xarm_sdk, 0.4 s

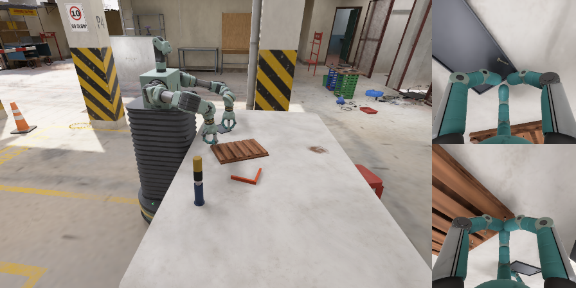R 383 -182 37, 10 9 -99, -67 75 0, 0, tips 0 -9 132, 7 4 131, -6 4 131. L 459 98 17, 0 0 -100, 81 58 0, 12, tips 0 14 133, 12 -7 132, -12 -7 133. Base. Camera 585 -1430 702, -13 88 -47, 99 14 0
right.set_servo_cartesian([382.7, -182.1, 37.0, 179.7, 7.7, -138.3])
right.set_gripper_position(2)
right.move_thumb(0.0, -9.3, 131.7)
right.move_index(6.6, 3.9, 131.1)
right.move_middle(-6.4, 4.1, 130.6)
left.set_servo_cartesian([458.5, 97.8, 16.6, -180.0, -0.1, 125.8])
left.set_gripper_position(70)
left.move_thumb(0.0, 14.2, 132.8)
left.move_index(11.9, -6.6, 132.4)
left.move_middle(-11.6, -7.2, 132.9)
base.move(0.0, 0.0, 0.0)

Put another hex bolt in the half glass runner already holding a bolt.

right.set_servo_cartesian([382.8, -182.7, 32.8, 179.7, 7.7, -138.3])
right.set_gripper_position(0)
right.move_thumb(0.0, -7.0, 131.1)
right.move_index(2.6, 1.2, 127.4)
right.move_middle(-5.4, 2.1, 130.6)
left.set_servo_cartesian([458.4, 97.6, 16.7, -180.0, -0.1, 125.8])
left.set_gripper_position(68)
left.move_thumb(0.0, 14.3, 132.9)
left.move_index(12.6, -6.5, 132.4)
left.move_middle(-11.5, -7.2, 132.9)
base.move(0.0, -0.1, 0.0)
